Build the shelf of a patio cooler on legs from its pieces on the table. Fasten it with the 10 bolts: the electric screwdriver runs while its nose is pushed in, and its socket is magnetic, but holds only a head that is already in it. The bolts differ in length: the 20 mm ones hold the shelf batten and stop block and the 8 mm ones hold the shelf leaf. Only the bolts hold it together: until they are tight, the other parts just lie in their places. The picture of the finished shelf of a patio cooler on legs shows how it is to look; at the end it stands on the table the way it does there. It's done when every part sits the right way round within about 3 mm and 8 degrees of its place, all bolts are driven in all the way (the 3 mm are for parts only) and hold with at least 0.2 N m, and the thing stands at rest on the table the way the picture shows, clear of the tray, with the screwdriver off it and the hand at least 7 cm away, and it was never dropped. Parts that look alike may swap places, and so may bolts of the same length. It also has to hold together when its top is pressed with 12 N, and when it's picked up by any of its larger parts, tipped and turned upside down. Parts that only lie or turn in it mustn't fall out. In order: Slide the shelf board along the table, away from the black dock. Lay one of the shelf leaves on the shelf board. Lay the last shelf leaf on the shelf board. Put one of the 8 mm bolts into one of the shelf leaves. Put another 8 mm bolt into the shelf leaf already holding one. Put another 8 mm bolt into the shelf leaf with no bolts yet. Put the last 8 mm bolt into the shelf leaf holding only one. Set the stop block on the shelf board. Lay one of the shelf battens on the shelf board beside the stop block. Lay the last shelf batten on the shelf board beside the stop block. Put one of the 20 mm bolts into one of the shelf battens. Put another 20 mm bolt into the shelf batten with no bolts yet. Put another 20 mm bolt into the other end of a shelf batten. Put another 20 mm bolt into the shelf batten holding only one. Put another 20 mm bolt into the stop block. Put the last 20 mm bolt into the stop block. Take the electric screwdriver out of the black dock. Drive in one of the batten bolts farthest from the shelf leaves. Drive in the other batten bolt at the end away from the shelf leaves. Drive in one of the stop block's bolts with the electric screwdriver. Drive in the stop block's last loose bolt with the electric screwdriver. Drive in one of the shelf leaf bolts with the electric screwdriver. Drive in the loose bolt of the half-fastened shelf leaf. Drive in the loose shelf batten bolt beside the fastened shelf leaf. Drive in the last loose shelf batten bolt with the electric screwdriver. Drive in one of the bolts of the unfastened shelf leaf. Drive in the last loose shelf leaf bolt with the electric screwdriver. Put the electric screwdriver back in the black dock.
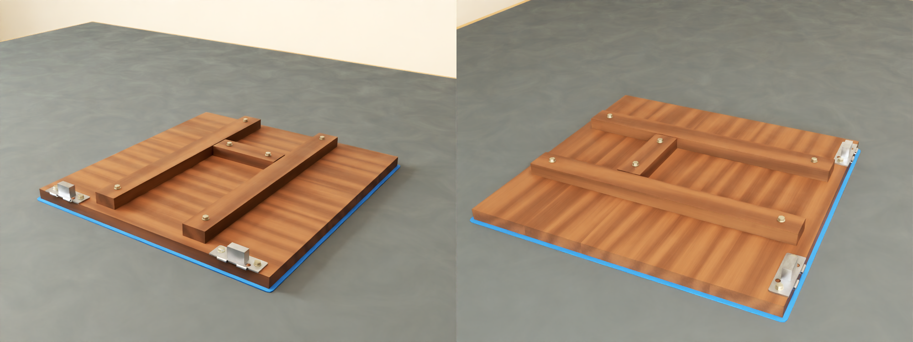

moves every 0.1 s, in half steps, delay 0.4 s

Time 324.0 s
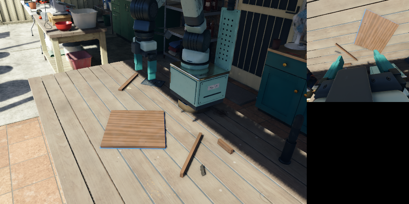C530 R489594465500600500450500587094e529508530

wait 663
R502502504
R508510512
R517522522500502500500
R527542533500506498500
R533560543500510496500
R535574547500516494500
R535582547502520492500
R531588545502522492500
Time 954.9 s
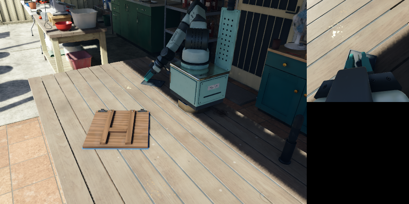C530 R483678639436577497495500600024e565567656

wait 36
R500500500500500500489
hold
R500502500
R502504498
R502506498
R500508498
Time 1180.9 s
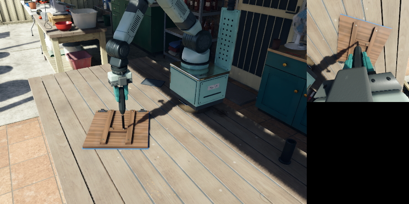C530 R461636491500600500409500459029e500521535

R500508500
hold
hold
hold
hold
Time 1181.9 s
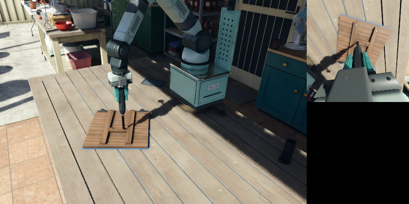C530 R461637491500600500409500459029e500522535

hold
hold
R500508500
hold
hold
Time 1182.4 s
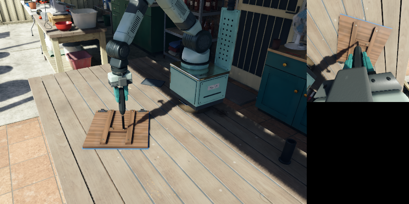C530 R461637491500600500409500459029e500522535

hold
R502508500
hold
hold
R500506500
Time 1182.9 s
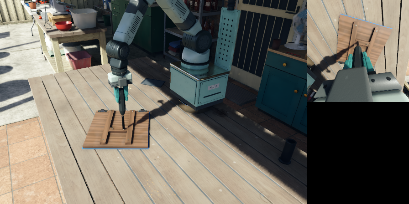C530 R461637491500600500409500459029e499522535

hold
hold
hold
hold
hold
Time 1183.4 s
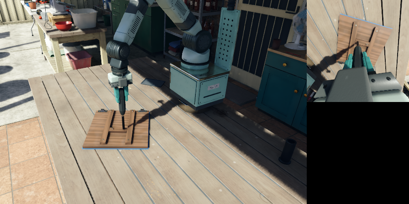C530 R461638491500600500409500459029e499522535

R500508500
hold
hold
R502506500
hold
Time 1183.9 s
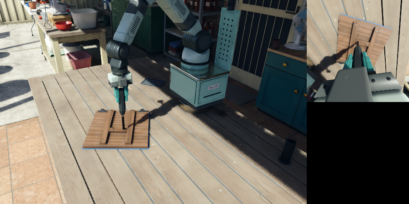C530 R461638491500600500409500459029e499522535

hold
hold
hold
hold
hold
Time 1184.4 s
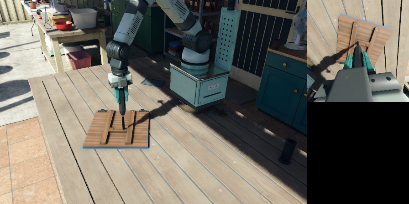C530 R461638491500600500409500459029e499522535

hold
hold
hold
hold
hold
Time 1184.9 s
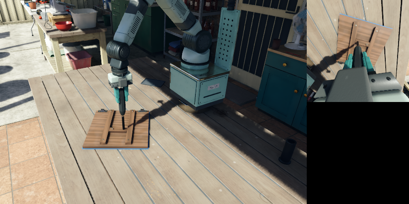C530 R461638491500600500409500459029e499522535

hold
hold
R502494500
R500482500
R486478500
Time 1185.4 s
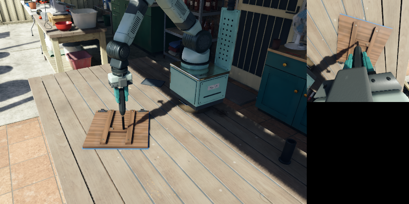C530 R461638491500600500409500459029e499522535

R466478499
R448482499
R444486499
R452490499
R466498501
